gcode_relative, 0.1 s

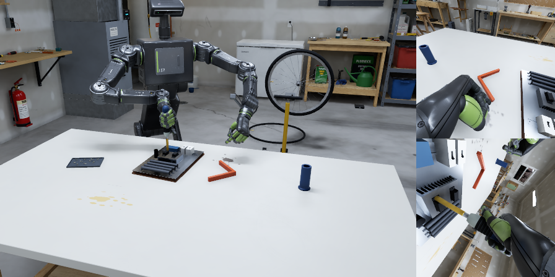R 562 -202 942, 61 -74 -29, 75 65 -9, 0, tips 65 97 77, 21 32 76, 5 28 64, -11 29 64, -27 38 70. L 638 96 858, -17 -61 -77, -98 15 10, 0, tips 21 -44 80, 17 -47 124, 6 -44 74, -10 -40 66, -22 -38 60. Base. Camera 2035 -610 1476, -86 37 -36, 40 92 0

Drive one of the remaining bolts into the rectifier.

T1 G91 G1 X-0.6 Y0.4 Z2.1 A0.0 B0.0 C0.0 S0.5
T2 G91 G1 X0.6 Y0.1 Z-0.5
